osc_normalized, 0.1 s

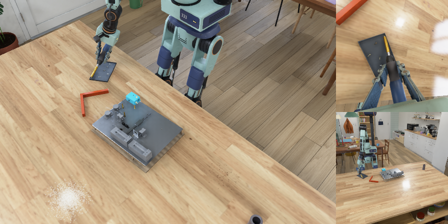R 439 -185 820, 21 -29 -94, 45 -82 35, 29. Base. Camera 1014 911 1765, -45 -48 -75, -72 69 0

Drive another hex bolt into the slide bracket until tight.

[0.000, 0.000, 0.000, -0.085, -0.016, 0.042, 0.99, 0.000, 0.000, 0.000]
